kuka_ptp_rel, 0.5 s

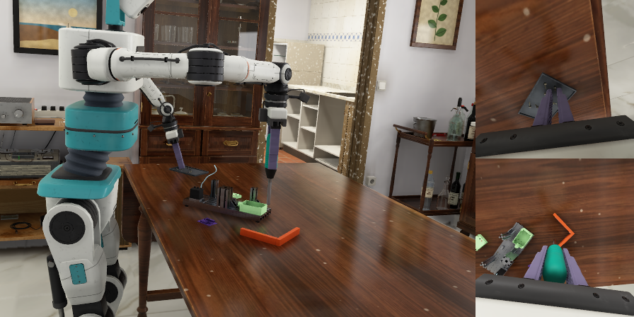R joints 94 27 -95 77 -87 87 -130, 545 -145 980, 1 0 -100, 1 -100 0, 37. L joints 58 103 -109 94 -75 22 160, 269 610 778, 31 1 -95, -1 100 0, 12. Torso joints 409. Base. Camera 319 -1539 1292, 9 97 -21, 99 -8 7

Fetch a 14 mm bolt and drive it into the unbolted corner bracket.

R: PTP_REL {A1 0.01, A2 -0.06, A3 -0.01, A4 -0.05, A5 0.01, A6 0.02, A7 0.01}
R: GRIP(0.4)
L: PTP_REL {A1 0.06, A2 -0.08, A3 0.02, A4 -0.11, A5 0.37, A6 0.26, A7 -0.45}
L: GRIP(7.2)
